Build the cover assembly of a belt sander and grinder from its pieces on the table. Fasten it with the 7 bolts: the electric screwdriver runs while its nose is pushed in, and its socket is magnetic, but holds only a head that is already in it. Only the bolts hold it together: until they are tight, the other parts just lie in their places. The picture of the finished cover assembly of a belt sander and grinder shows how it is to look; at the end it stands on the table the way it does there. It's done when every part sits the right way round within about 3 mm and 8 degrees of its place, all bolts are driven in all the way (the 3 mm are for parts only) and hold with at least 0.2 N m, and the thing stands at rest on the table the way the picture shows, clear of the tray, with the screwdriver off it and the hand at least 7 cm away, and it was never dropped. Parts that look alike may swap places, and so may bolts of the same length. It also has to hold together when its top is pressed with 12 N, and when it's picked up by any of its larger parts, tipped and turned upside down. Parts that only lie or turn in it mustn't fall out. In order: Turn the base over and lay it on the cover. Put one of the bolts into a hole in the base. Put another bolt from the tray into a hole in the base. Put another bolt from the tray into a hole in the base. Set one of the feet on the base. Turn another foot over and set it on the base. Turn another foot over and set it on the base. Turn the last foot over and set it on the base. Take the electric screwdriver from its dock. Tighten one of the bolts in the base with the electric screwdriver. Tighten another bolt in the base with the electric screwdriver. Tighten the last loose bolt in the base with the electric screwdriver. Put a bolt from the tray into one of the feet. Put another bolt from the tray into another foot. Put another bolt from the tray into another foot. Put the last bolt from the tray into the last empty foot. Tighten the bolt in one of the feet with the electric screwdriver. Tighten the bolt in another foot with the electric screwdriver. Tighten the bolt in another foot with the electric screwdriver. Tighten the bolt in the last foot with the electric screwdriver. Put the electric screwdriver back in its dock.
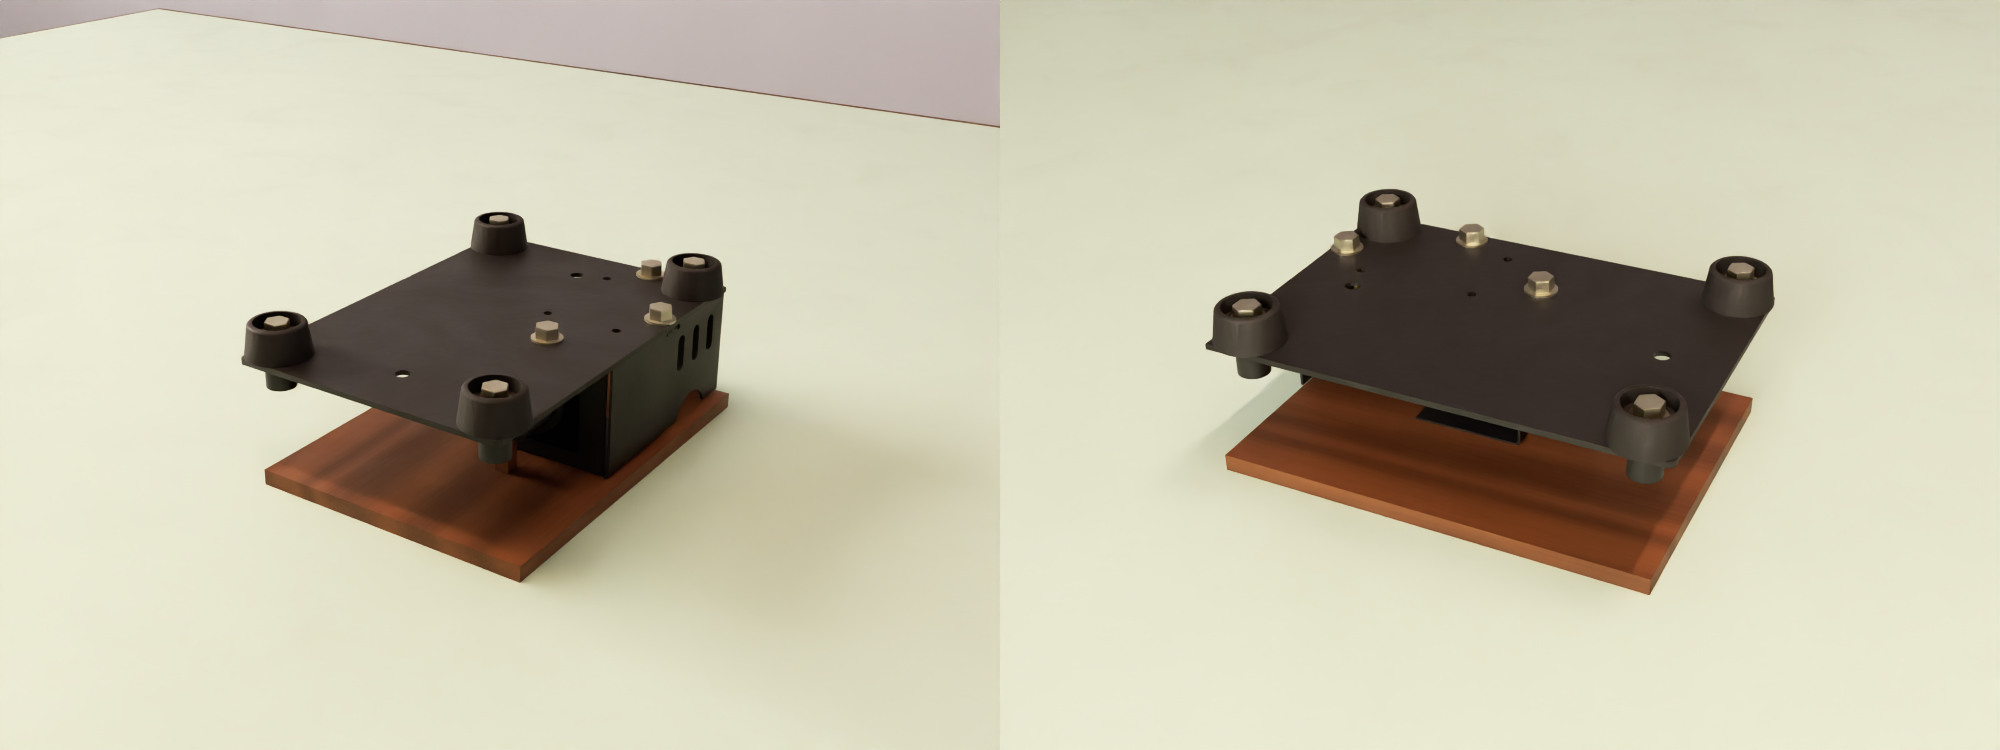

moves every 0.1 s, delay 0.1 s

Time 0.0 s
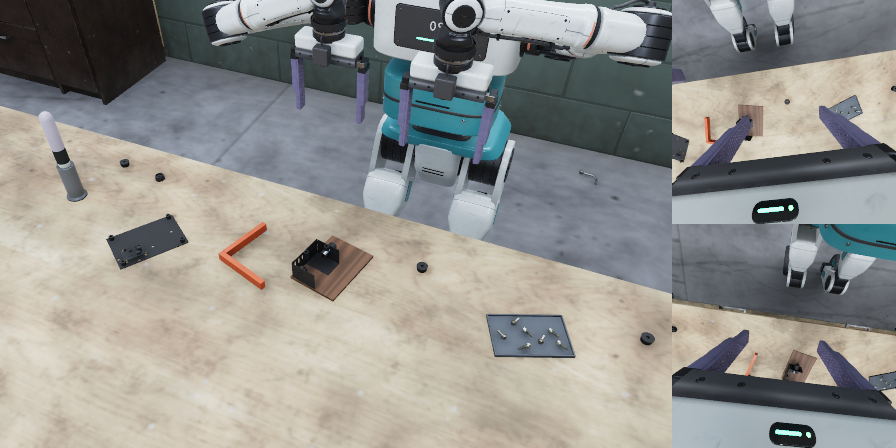C544 R495673516500600500592500460128e438638552 L546661466499600500592501461128e620607468

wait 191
R500498500 L500498500
R500492500e500492500 L500492500e500492500
R500484500e500483500 L500483500e500483500
R500477500e500476500 L500477500e500476500
R500475500e500474500 L500475500e500474500
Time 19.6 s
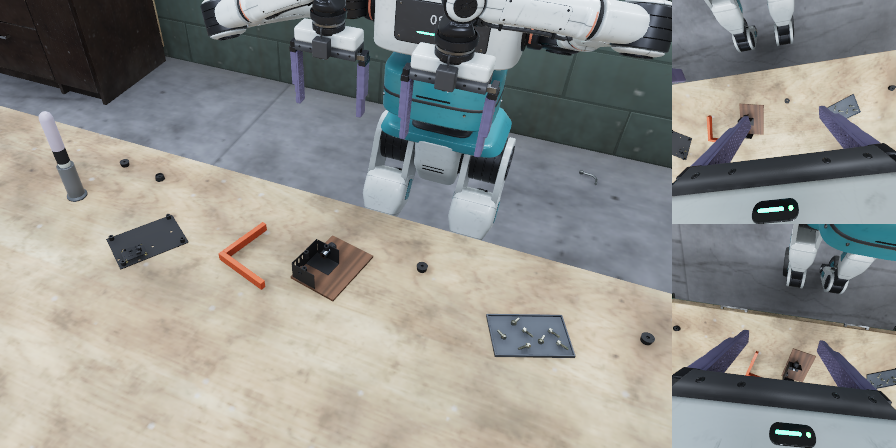C544 R495667516500600500592500460128e438635552 L546656466499600500592501461128e620603468

R500476500e500475500 L500476500e500475499
R500480500 L500481500e500480499
R500488500 L500489500
L500496500
hold
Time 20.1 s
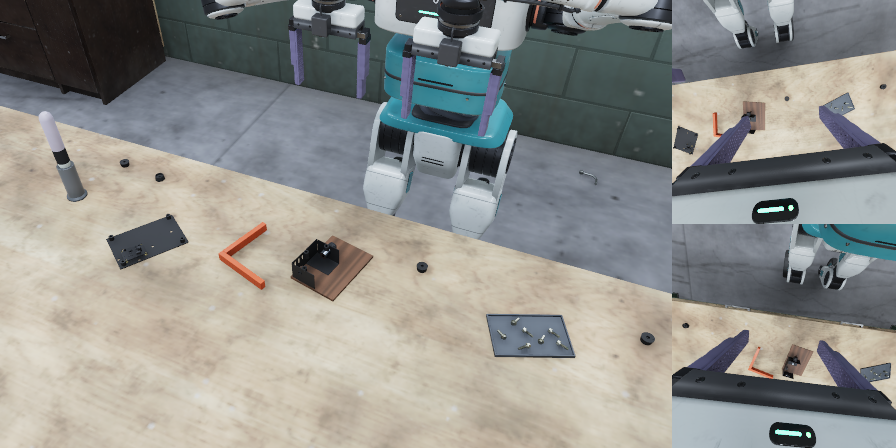C544 R495658516500600500592500460128e438623552 L546646466499600500592501461128e620592468

R500499500
hold
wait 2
B500500499
R499500501 L498500501 B500500494
R497500504500501500500 L495500501500501500500 B500500485
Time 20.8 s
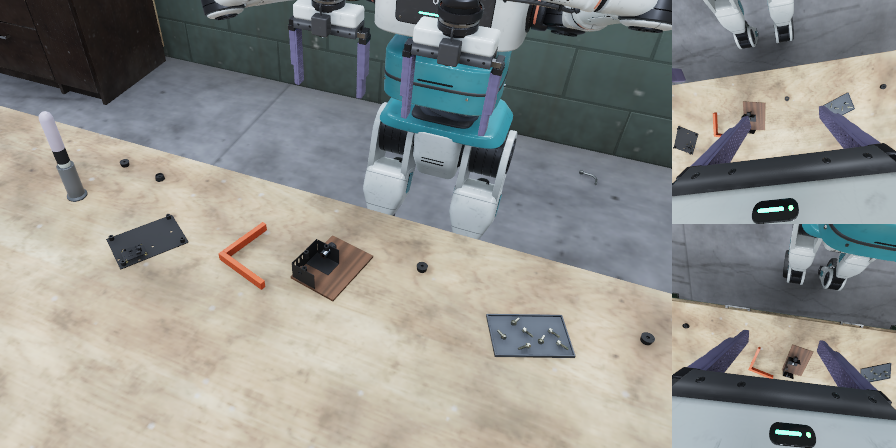C544 R494657516500600500592500460128e438623552 L545646466499600500592501461128e620592468

R494500507500503500500 L489500502500503500500 B500500475
R492500510500504500500 L486500504500504500500 B500500466
R492500511500504500500 L485500505500504500500 B500500458
R493500511500504500500 L486500505500504500500 B500500450
R495500511500504500500 L486500505500504500500 B500500443
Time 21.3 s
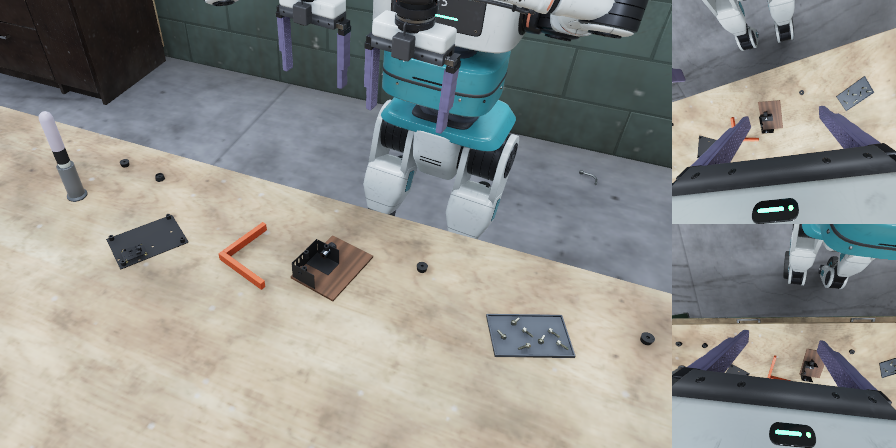C544 R485657530500600500583500444128e434623571 L526646472500600501583501445128e603592464

R495500511500504500500 L487500506499504500500 B500500436
R496500510500503500500 L489499506499503500500 B500500431
R497500509500503500500 L491499506500503501500 B500500427
R498500507 L493500505 B500500423
R499500506501502500500 L494500504500502500500 B500500420
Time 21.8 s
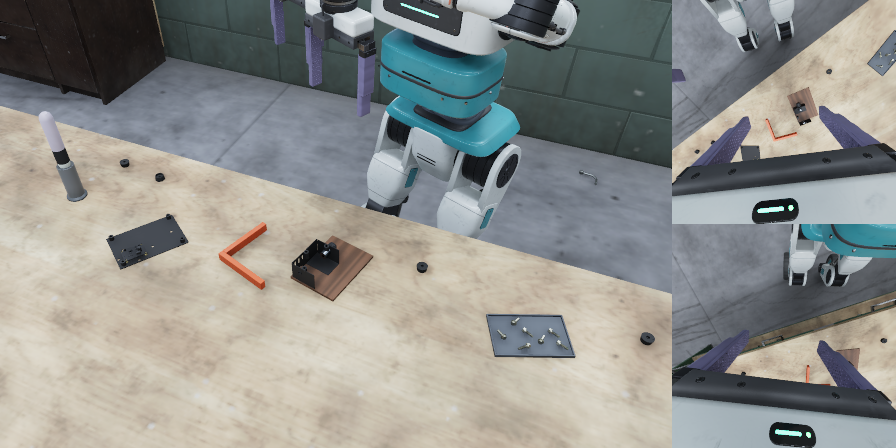C544 R476657555500600500564500423128e437624610 L499646488500600501564501423128e569592462

R499500505 L495500504 B500500419
R500500504500501500500 L497500504 B500500419
B500500420
L501500499 B500500422
R500500498 L502500497 B500500425
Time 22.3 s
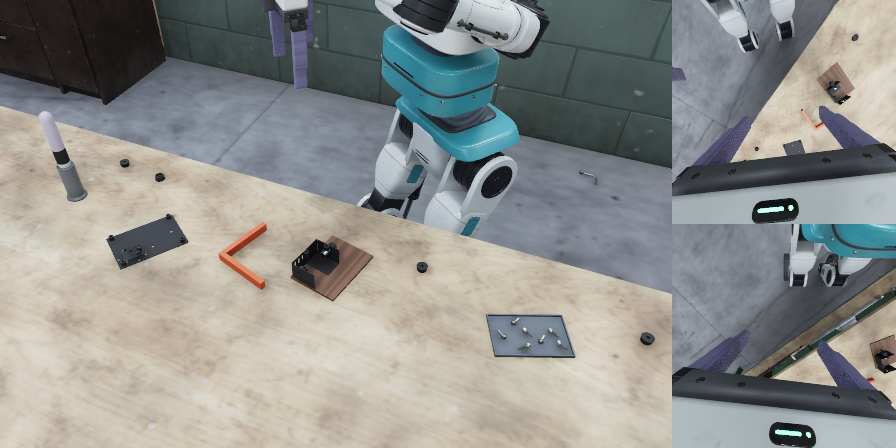C544 R475658586500600500535500406128e455624650 L475646515500600501536500407128e533592469

R499500496500499500500 L502500496 B500500429
R498500494500498500500 L503500495500498501500 B500500435
R498500493500498500500 L503500493 B500500441
R498499492500498500500 L504500490500498500500 B500500448
R497499491500497500500 L504500489500497499500 B500500455
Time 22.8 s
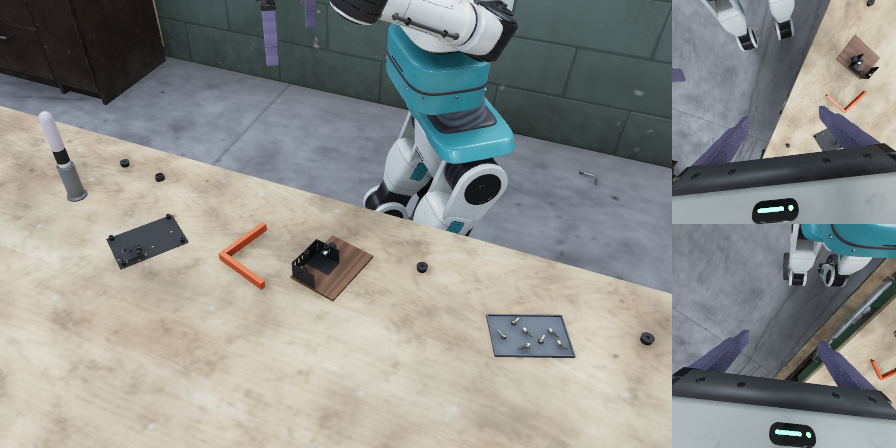C544 R481658608500600500511500401128e477624674 L463646540499600500511500401128e508592479

R496500490500496500500 L504500488500496500500 B500500464
R496500489500496500500 L504500487500496500500 B500500473
R495500488500496500500 L504500485500496500500e508498487 B500500482
R494500488500496500500 L504500485500496500500 B500500491
R495500488500496500500 L504500485500496500500 B506500498
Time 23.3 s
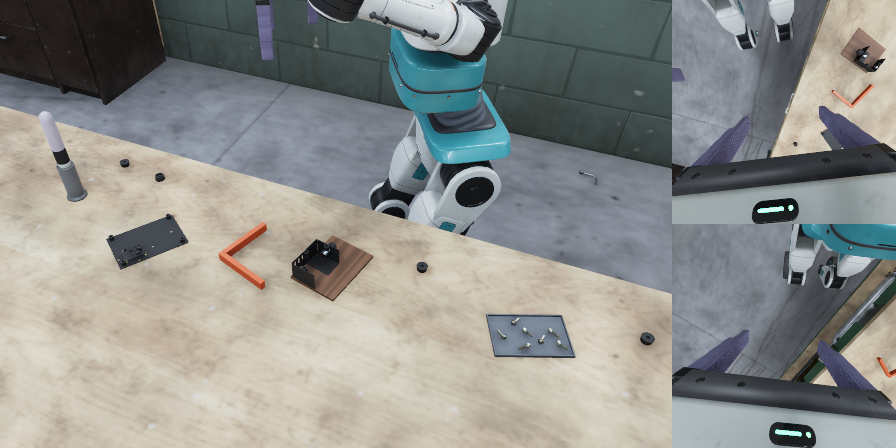C544 R482657612500600500507500400128e486624680 L461646544500600500508500400128e499592481

R496500489500497500500 L504500487500497500500 B518500501
R495501493500498500500 L501501491 B534500501
R495501497 L499502496500499499500 B547500500
R497501499 B554500500
B554500500
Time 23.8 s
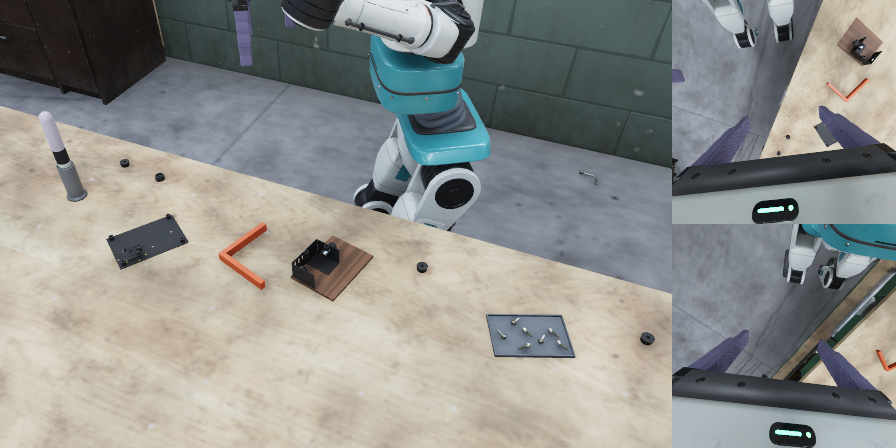C544 R465657606500600500511500401128e471624674 L447646537500600500512500401128e489592474

B547500500
B535500500
B520500500
R503499500 L502498500 B506500502
R502499498500499500500 L503498498500499501500 B499500507
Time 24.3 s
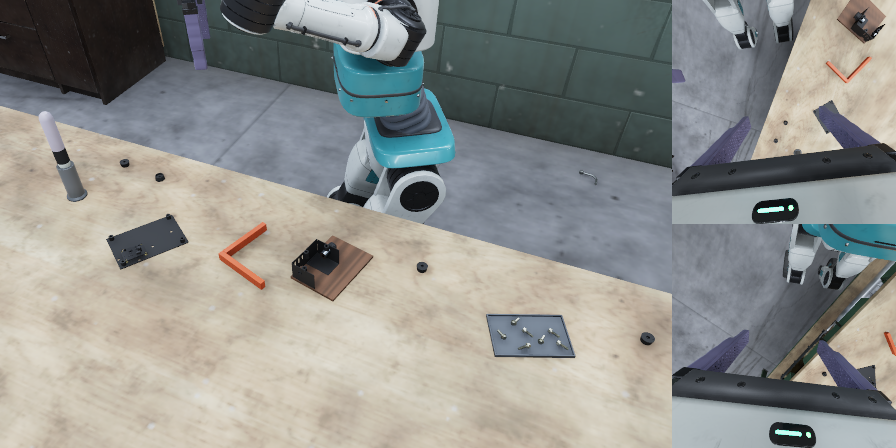C544 R445658604500600500511500401128e448624671 L427646535500600500512500401128e467593472

R500499495500498500500 L504499494500498501500 B498500515
R497500491500497500500 L503500489501497500500 B499500524
R495501489500497500500 L503501486501497499500 B500500533
R496500488500497500500 L506500486500497500500 B501500541
R497499488500496501500 L507500488500496500500 B501500549
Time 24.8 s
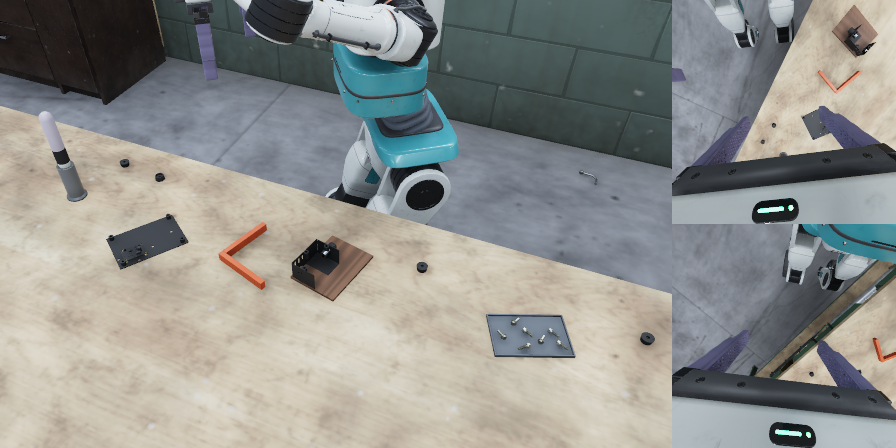C544 R442658593501600500524500403128e440624662 L434646522500600501525501403128e477593464

R498500488500496501500 L507500488500496500500 B501500556
R499500489500497500500 L507500489500497500500 B500500562
R499500490500497500500 L507500491500497500500 B500500567
R499500492500497500500 L506499492500497500500 B500500571
R500500493 L506500493 B500500575
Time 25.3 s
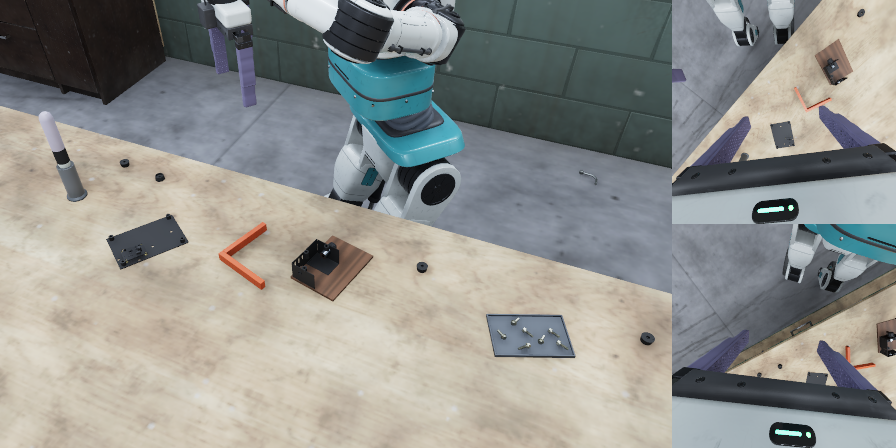C544 R440657565500600500551500414128e421624633 L452646495499600501552501414128e506594450

R501500494500498500500 L506500494500498499500e507497498 B500500579
R502499494e500496496 L505500496 B500500581
R501499495500499501500 L504499497500498500500 B500500582
B500500582
R500500499499499500500 B500500581
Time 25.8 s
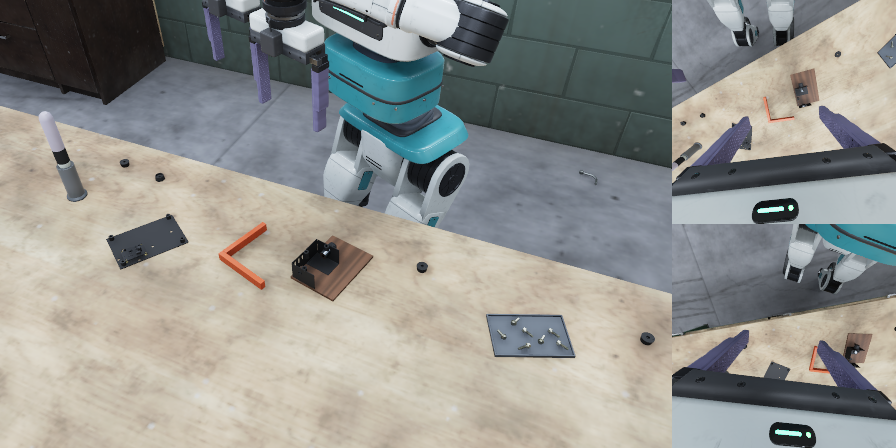C544 R445657538500600501574500433128e408622594 L478646475500600501575501434128e547594447

B500500579
R499500502500500500500 L499500501 B500500577
R499500503500501500500 L497500501499501500500 B500500574
R498500504500502500500 L495500501500502500500 B500500569
R496500505500502500500 L493500502500502500500 B500500564
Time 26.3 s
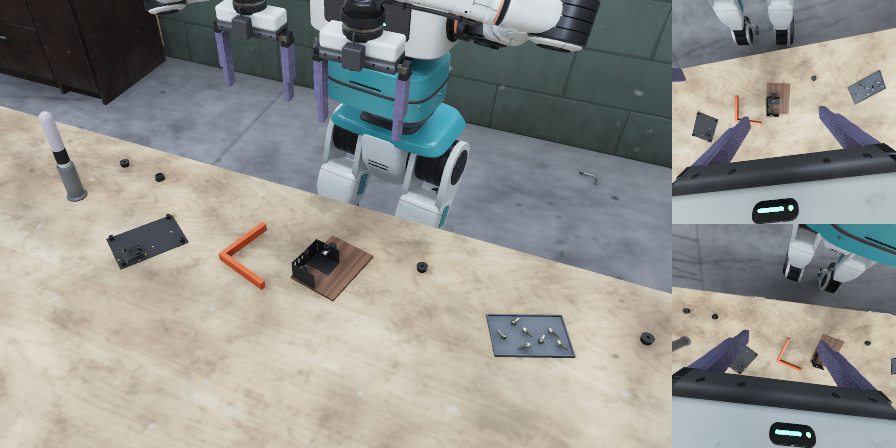C544 R460657512500600500592500460128e406623557 L511646462499600500592501461128e582594456

R495500505500502500500 L492500502500502499500 B500500558
R495500506500502500500 L491500502500502499500 B500500551
R493500507500503500500 L489500501500503500500 B500500543
R492500508500503500500 L487500501500504500500 B500500536
R492500508500503500500 L487500501500503500500 B500500528
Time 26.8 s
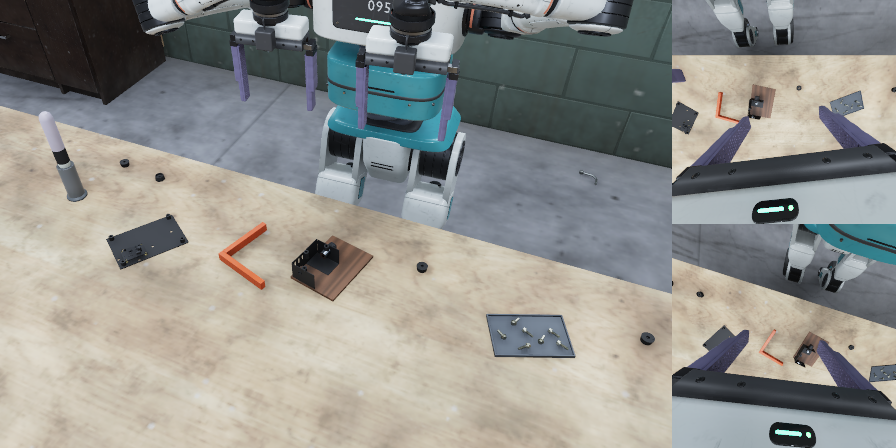C544 R469657502500600500597500474128e409623534 L527646460499600500597501475128e600594468

R492500508500504500500 L487500501500503500500 B500500520
R491501508500504500500 L486500501500504500500 B500500511
R491501508500504500500 L485500501500504500500
R491500508500504500500 L486500501499503500500
R494500506 L490500501499503500500
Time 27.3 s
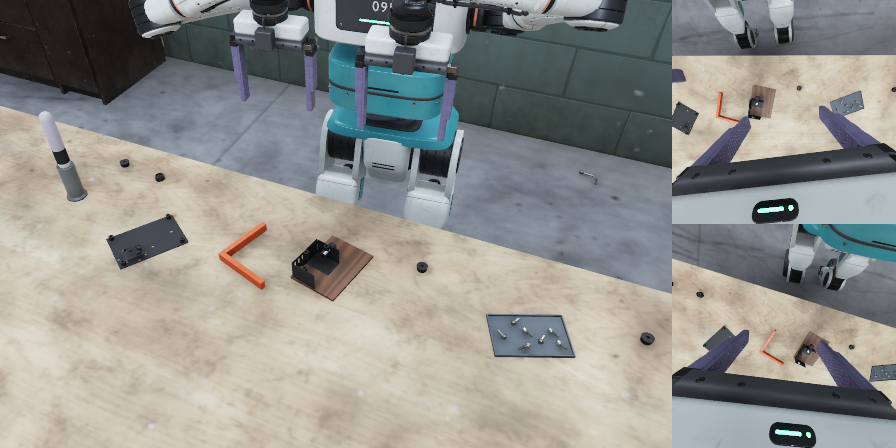C544 R468658503500600500596500473128e408623531 L525646460500600501596501474128e599593471

R497500503500501500500 L495500500
hold
hold
hold
hold
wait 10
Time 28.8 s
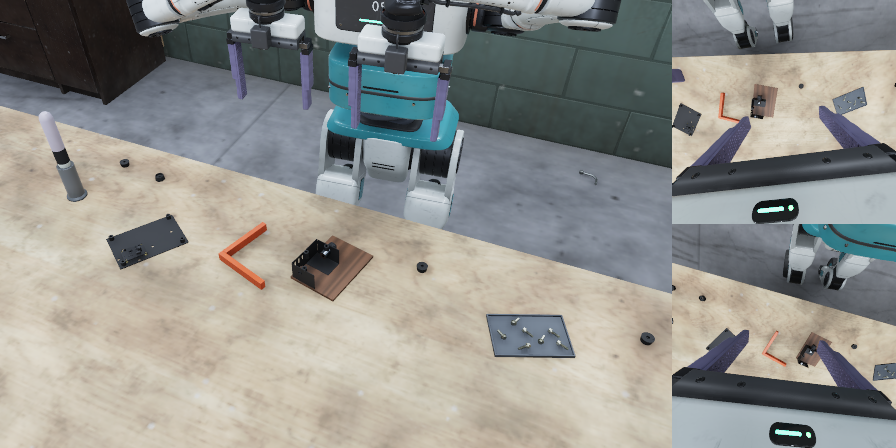C544 R467657504500600500596500471128e406623533 L523646460500600500596500471128e597593471

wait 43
R500500500500500500460
R496503499500501500460e497499505
R490507496500503500460e493496512
R480514492500505500500e488494522
R472520488500507500460e485492530
R465525485500509500460e485492532 Le500499500
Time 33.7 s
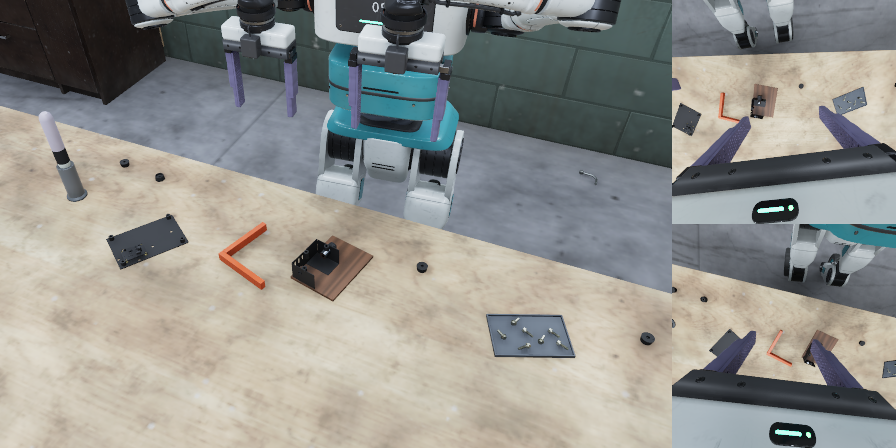C544 R461662501500600501594500466092e403622538 L523646460500600500596500472128e597593471

R462528482499510500467e488498528
R462530481499511500500
R461532482500511500500
R461530482500511500500
R461530483499510501500
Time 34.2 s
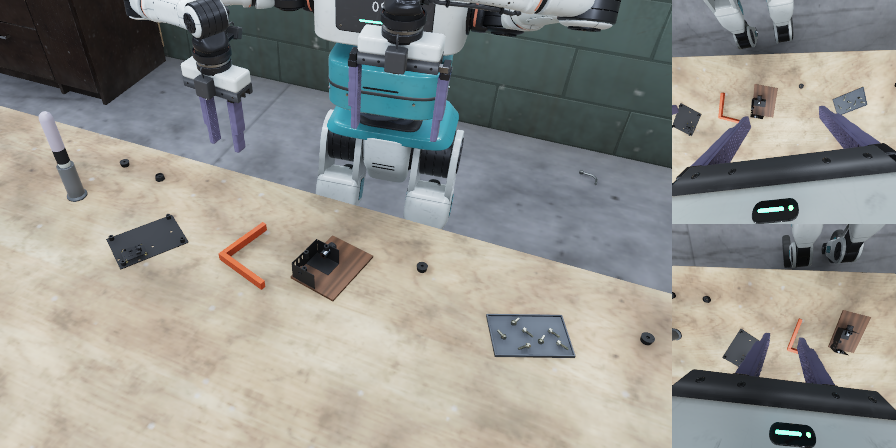C544 R442676493501600501587500450051e398623551 L523646460500600500596500471128e597593471

R462530484499510501500
R463531483499511501500
R463530483499511500500
R462529484499510500500
R462529484500510501500
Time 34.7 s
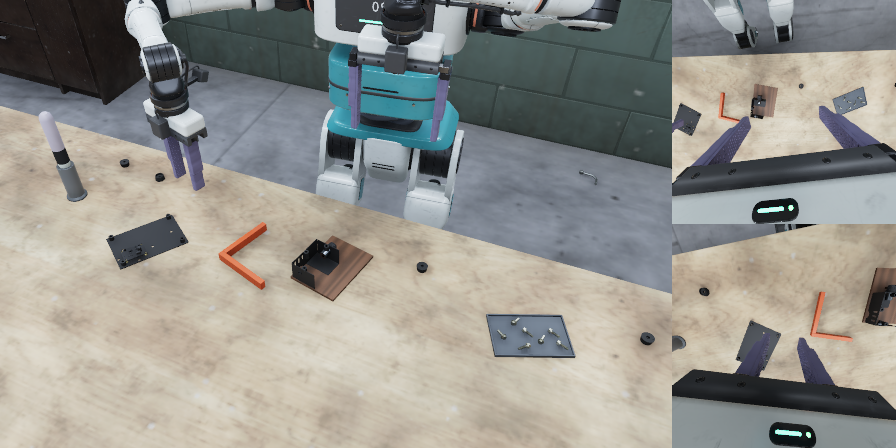C544 R419694483501600500574500432051e397629554 L523646460499600500596500471128e597593471

R463530482500510501500
R463530481499510501500
R463530481499511501500
R465528483499510500500
R469526484499508500500
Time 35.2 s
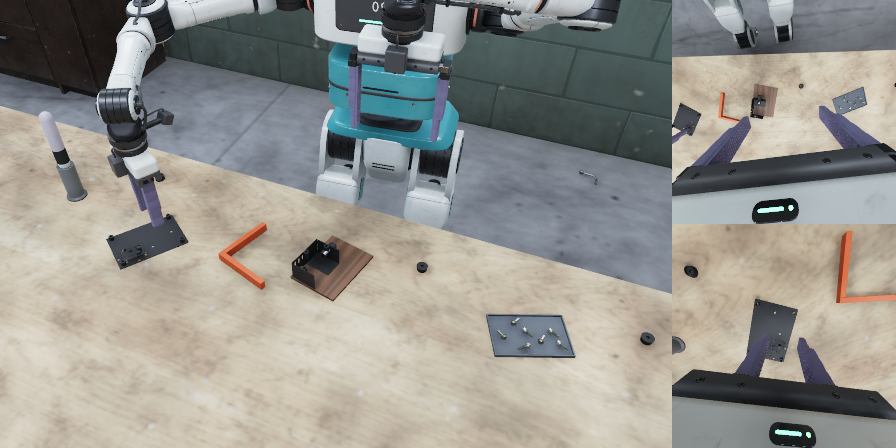C544 R398710474500600501559501419051e399635549 L523646460500600500596500472128e597593471

R478522488499506501500
R490520494
R498513498
R500506499
hold
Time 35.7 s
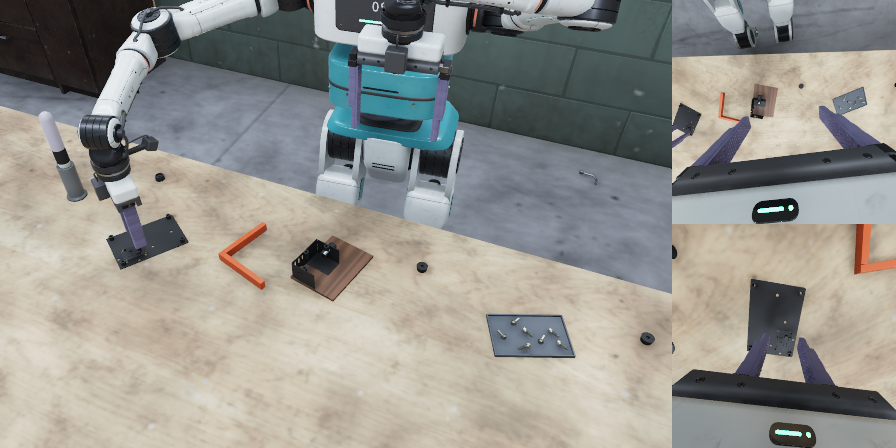C544 R390720470500600500553500415051e402639543 L523646460500600500596500471128e597593471

hold
hold
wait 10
R500504500
R499511499
R499517499
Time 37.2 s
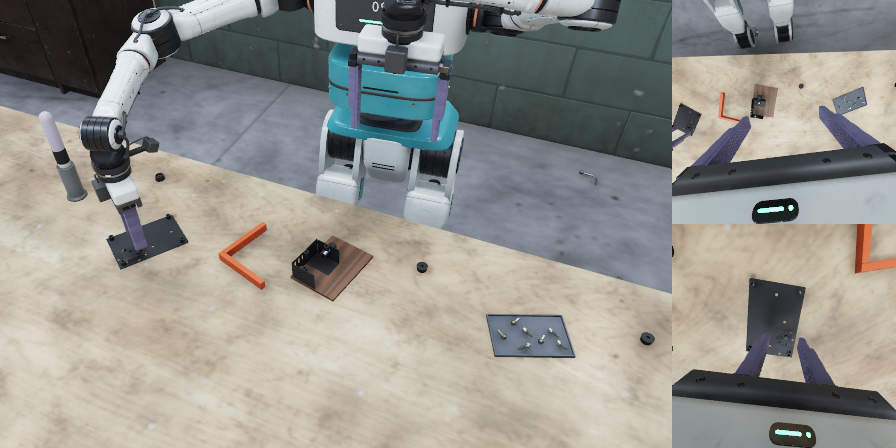C544 R390722470500600500553500415051e402640543 L523646460500600500596500471128e597593471

R500519500
R500518501
R499515501
R500510500
hold
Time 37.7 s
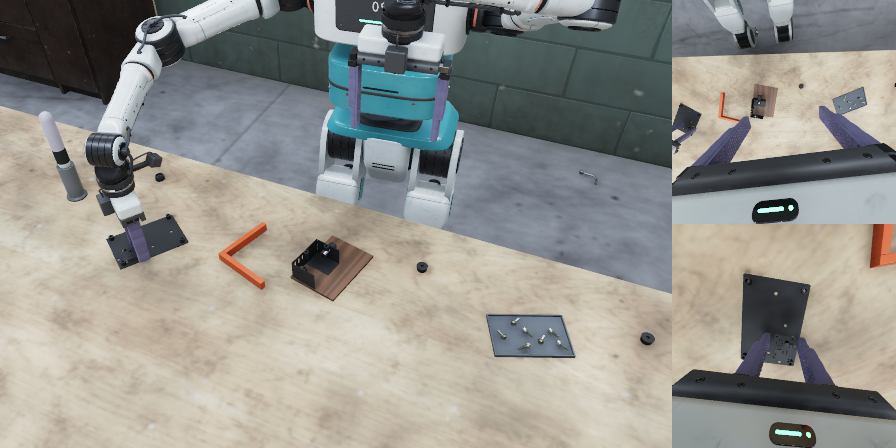C544 R390731470500600500553500415051e404644541 L523646460500600500596500471128e597593471

R500500500500500500460
R500500500500501500460
R500500500500501500460
R500500500500500500500
hold
R500500500500500500464
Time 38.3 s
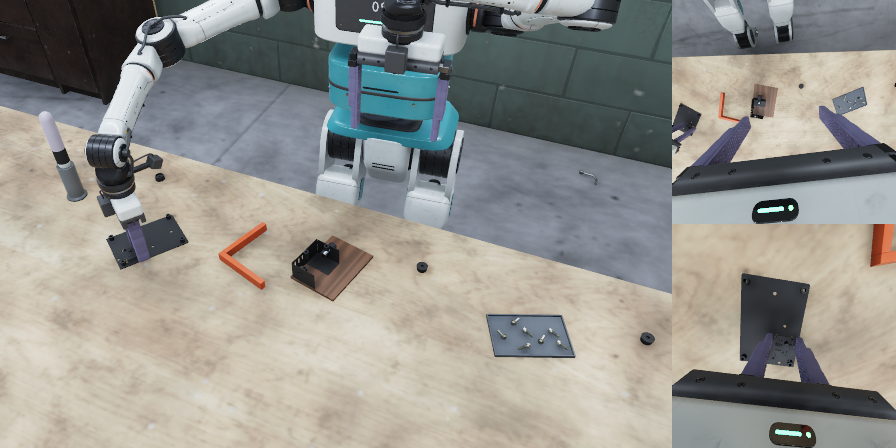C544 R390731470500600500553500415035e404644541 L523646460500600500596500471128e597593471

hold
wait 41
L500500500500500500496
R500495500 L499501500501500503500
R499487500 L499502500502500506500
R502479499500499499500 L499503501503500511506
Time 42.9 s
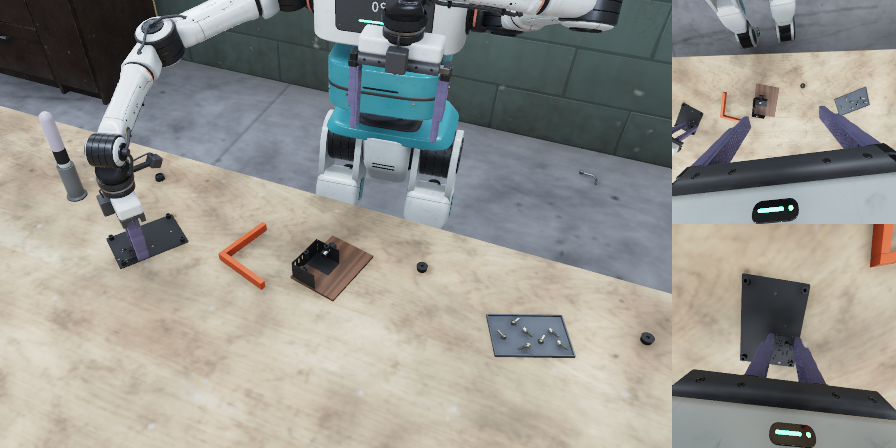C544 R390731470500600500553500415036e404644541 L523646460498600500596502471128e597594471

R507474499500499498500 L498504501505500516500
R519473498498497493500 L497505501506500519500
R532472495496494488500 L496505501507500521500
R541471494495492485500 L496505502507500522500
R544470494494492483500 L497504501507500522500
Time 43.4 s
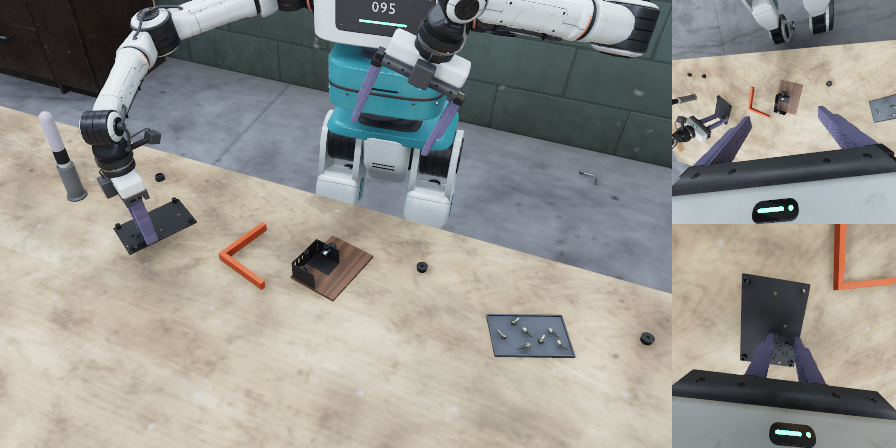C544 R400716469513599496558489419036e401640545 L521649461465593510589537474124e613604471

R544470494493492483500 L498504501507500522500e536527512
R544469494492492483500 L498503502507500522500
R545469494492492483500 L498502502506500522500
R545469495492492484500 L498503501507500522500
R545468494491493484500 L498502500507500522500
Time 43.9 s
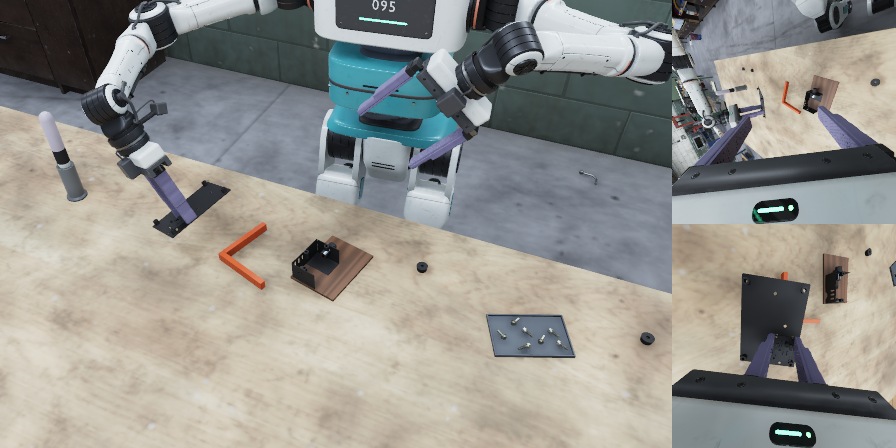C544 R424700465544589486561459432036e399638549 L520650461430569520566572480124e632620478

R545469493491493484500 L499501501507500522500
R545468493490493483500 L500501501507500522500
R545466493490493484500 L501501500507500522500
R544466494489494484500 L501501499506500522500
R544467494489495484500 L501501500506500522500
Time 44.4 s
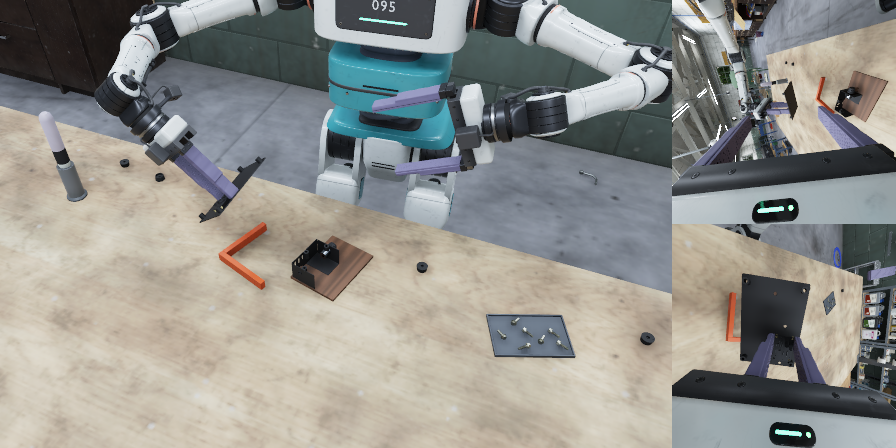C544 R449682461570569479553431450036e399641551 L520651461409532527531595491124e642634486

R538470495490496486500e501506500 L500501500506500519500e498539509
R532474495491496488500 L499500501505501515500e492549510
R529477495492497489500 L498500501504500513500e488550511
R534475495491497488500 L492500503503500510500e486540509
R540470495489497486500 L484500505502500506500e484530503
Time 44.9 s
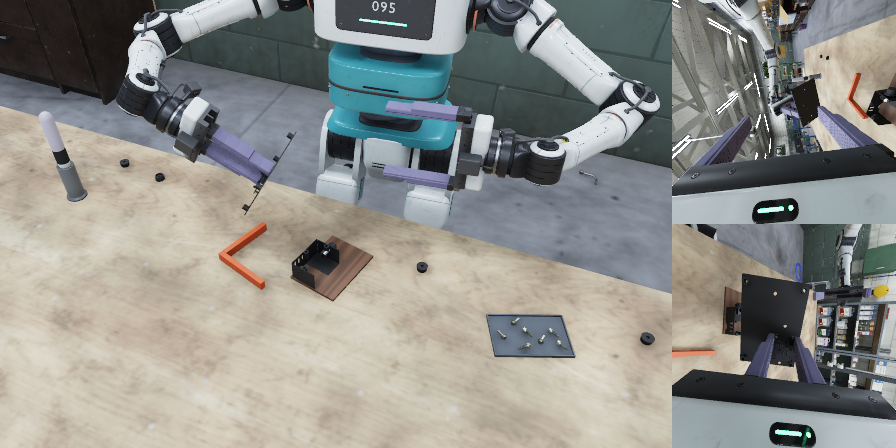C544 R468668458585546474537413467036e400645550 L520651461404500528500600500124e640655492

R543466495487497485500 L480498506e484521499
R542466495487497485500 L481499506e486517498
R540468496488498486500 L488499504
R537471497489499487500 L496500502
R529477498491499489500
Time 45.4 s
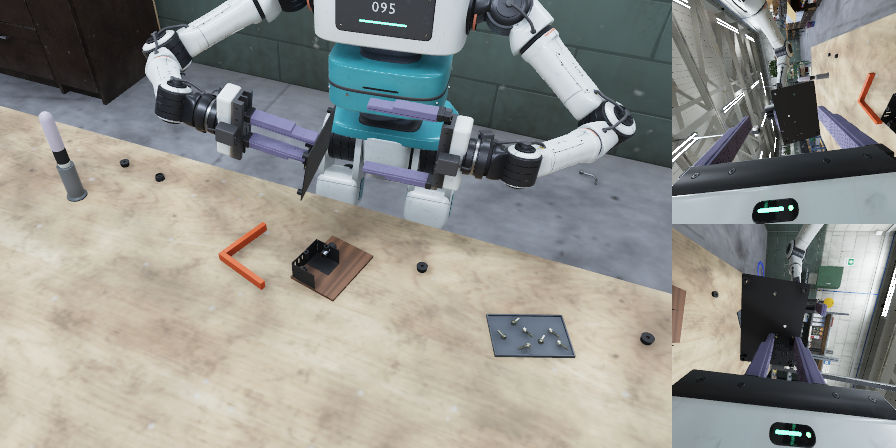C544 R491651456595515471513401491035e405653546 L511651464404497529497600501124e633666492

R519484498494499492500
R510491499497500496500
hold
hold
R499500500500500499500
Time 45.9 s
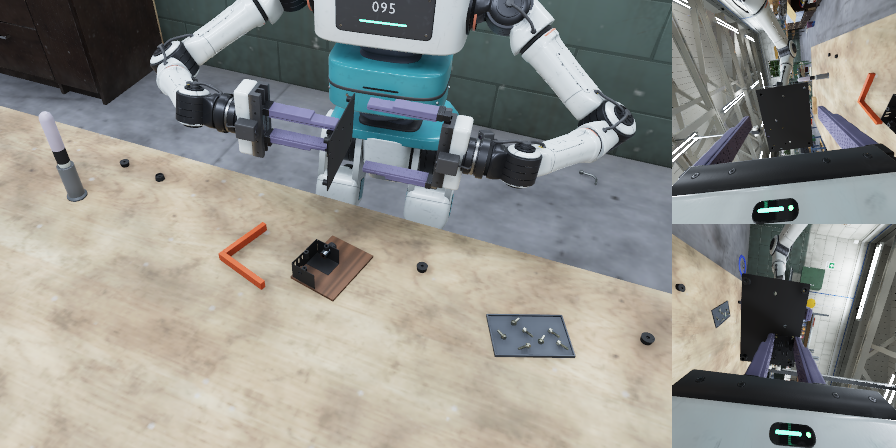C544 R499645455596504471504400499035e408658543 L511651464404497529497600501124e633666492

hold
R500499500
hold
hold
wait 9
L494500502e494506500
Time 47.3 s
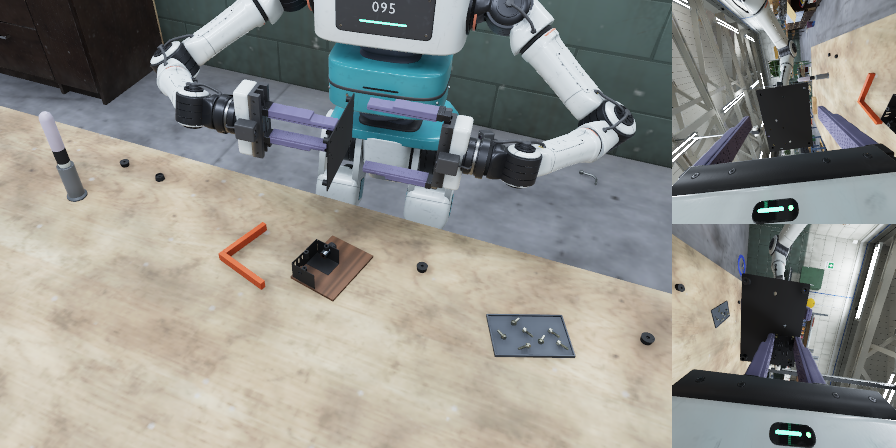C544 R498645455596504471503400499035e408659543 L511651464404497529497600501124e633666492

L487501504500501500500e486512498
L482501505
L482501505
L484500505
L485500504500500500500
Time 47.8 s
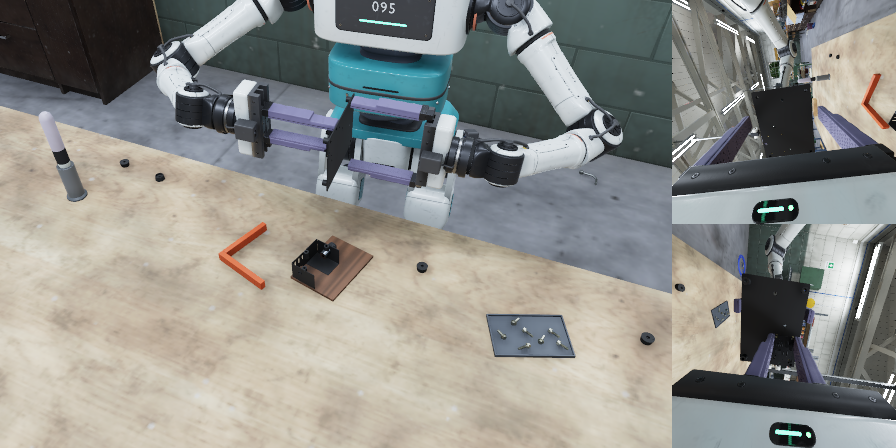C544 R498645455596504471503400499035e408659543 L504651466405497530497600501124e627670491

L489500503
hold
hold
L501500500500500500460
L500500500500500500460
L500500500500500500460
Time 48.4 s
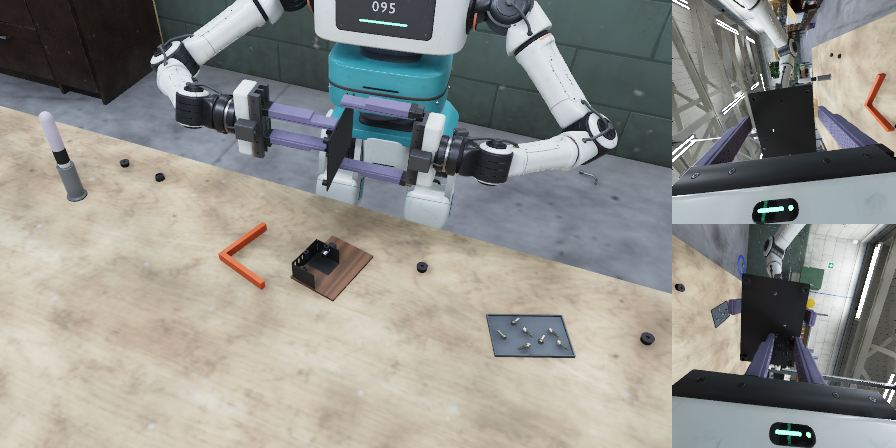C544 R498645455596504471503400499035e408659543 L500651467405497530497600501124e624671489

L500500500500500500460
L500500500500500500490
L500500500500500500490
L500500500500500500490
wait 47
R500500500500500500516
hold
hold
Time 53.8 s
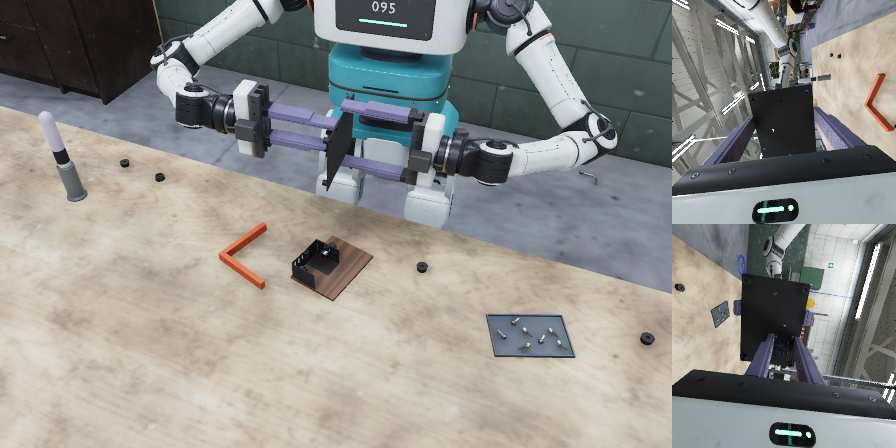C544 R498645455596504471503400499036e408659543 L500651467405497530497600501107e624671489

hold
hold
hold
R496500502
R487500504e494495507
R477500507 L504499499
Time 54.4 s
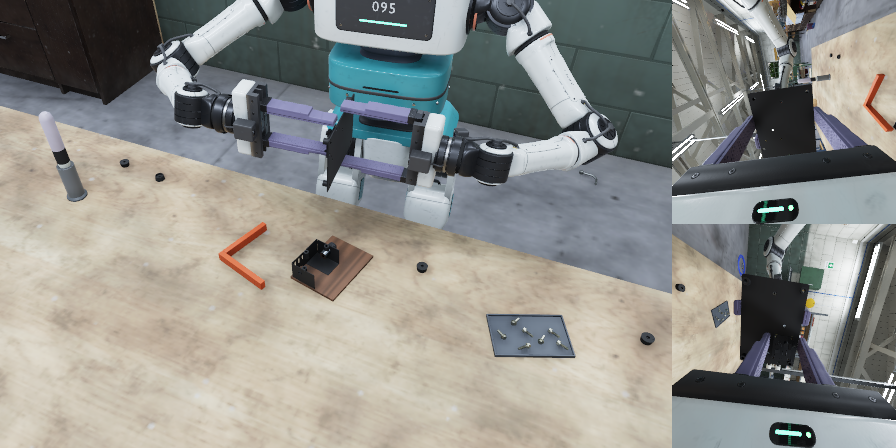C544 R497645455596504471503400499051e408658544 L500652467405497530498600502107e624671489

R469499510 L511500497
R467502510502500500500 L517502494499500499500
R470507509505499501500 L519504494498500497500
R477518507512499502500 L513508495495500493500
R484536503522500503500 L505514498492501487500
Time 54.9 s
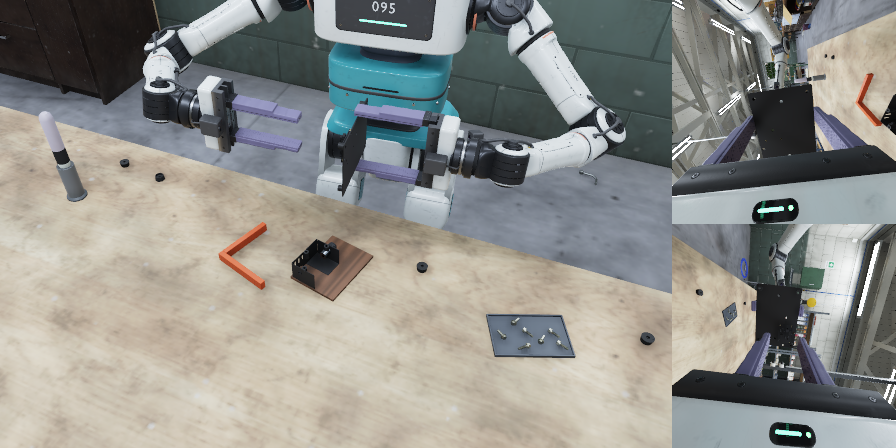C544 R481647460596506471504400493052e403656552 L507653465404501530501600500107e628669491

R488548501530501505500 L499518500490501482500
R489553500533502506500e499491493 L497520500489501480500
R489554499533503506500 L498520500489501480500
R488553499532505507500 L499519500489502481500
R488552499532506508500 L500519499489502481500
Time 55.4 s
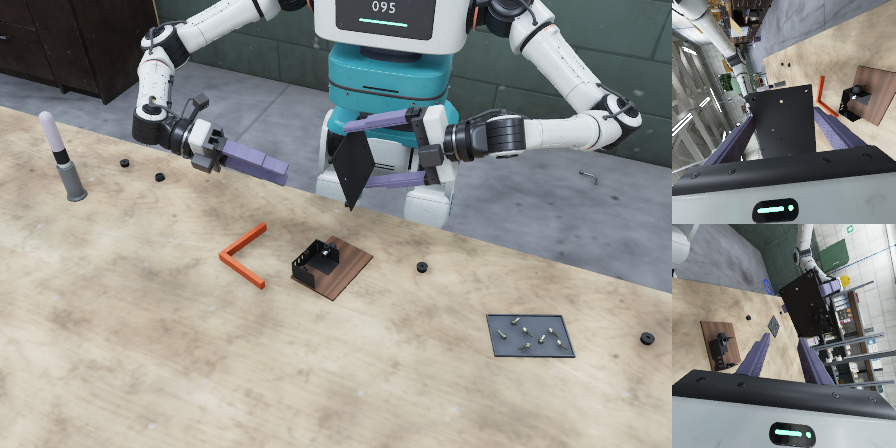C544 R475671460594527477510417445052e403652550 L507662465411536529532593483107e629657483

R487553499532507508500 L500519499489502480500
R487554499532509508500 L500518499490502480500
R487554499531511509500e507497482 L500518500490503480500
R487551499529511510500 L500518500490504480500
R488547499526511510500 L501518499490504481500
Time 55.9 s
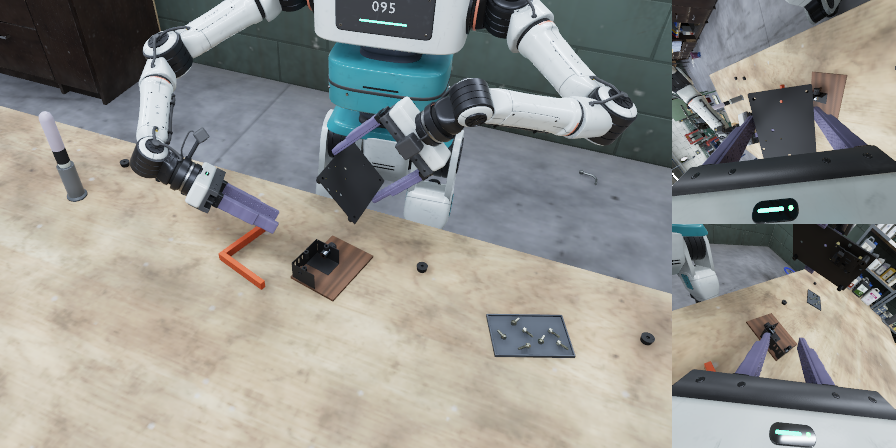C544 R468700460585551488507465407052e406652542 L507673464433571522563570465107e620647474

R490539499521510508500 L501517499491503481500
R493528500515507506500 L502516499491503480500
R495516500509504504500 L503516498491504479500
R498506500 L503516498491504480500
R500501500500501501500 L502514499492504481500
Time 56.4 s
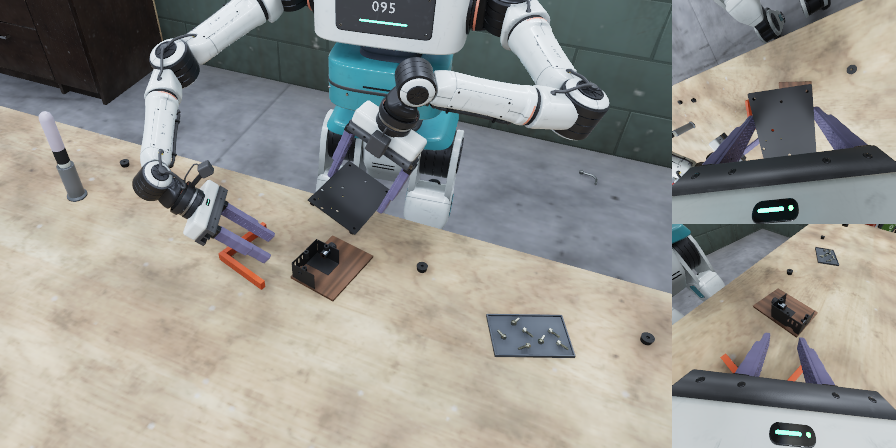C544 R463718460577564496495501400051e411653534 L508684464471595510581530450107e602639466

L501511499493504482500
L501508499495504485500
L502506500496503490500
L502504500497501494500
hold
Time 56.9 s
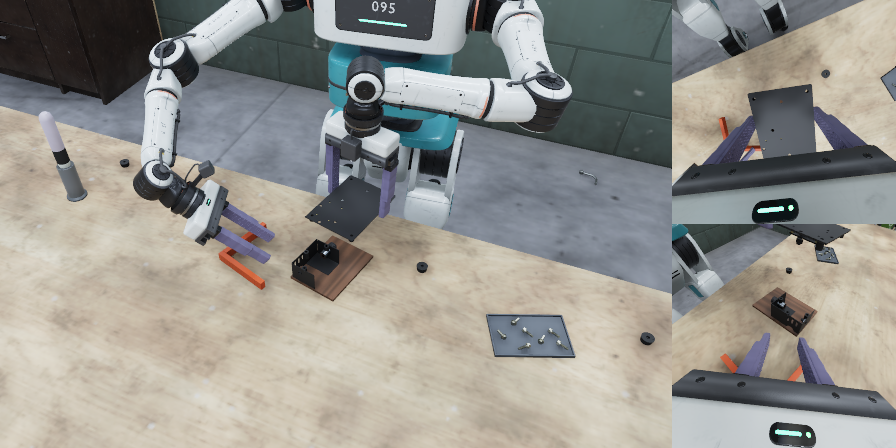C544 R463718460576564496494500400051e411653534 L509690463499600501582501443107e585633463

hold
hold
hold
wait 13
L498503500
L495510500
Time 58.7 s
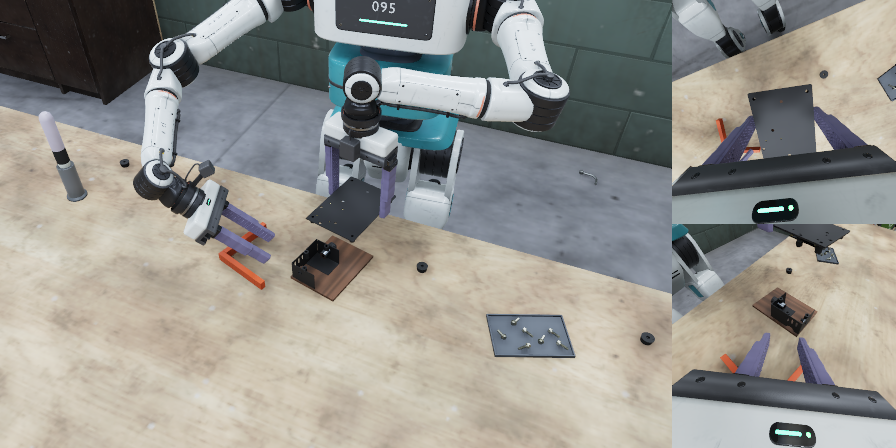C544 R463718460577564496494500400051e411653534 L509690463500600501582500443107e583633463

L492520500
L489531500
L487537501
L486537500
L489531499500500501500
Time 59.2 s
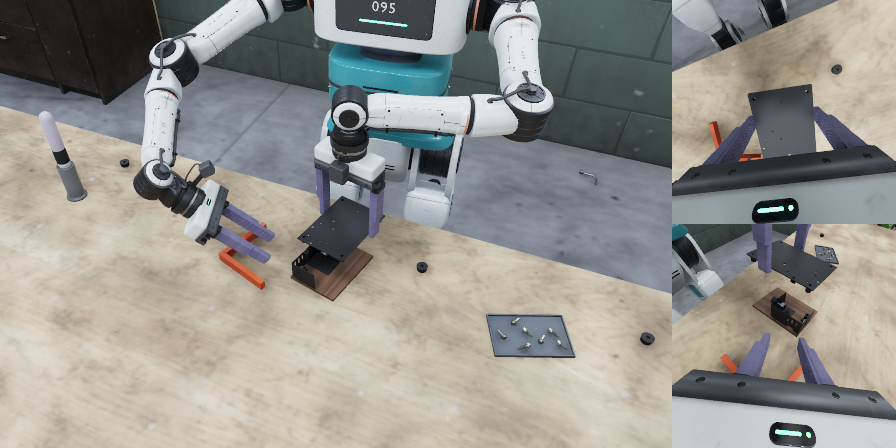C544 R463718460576564496494500400051e411653534 L503705463501600501582500443107e579639464

L495523499
L499513500
L500504500
hold
hold
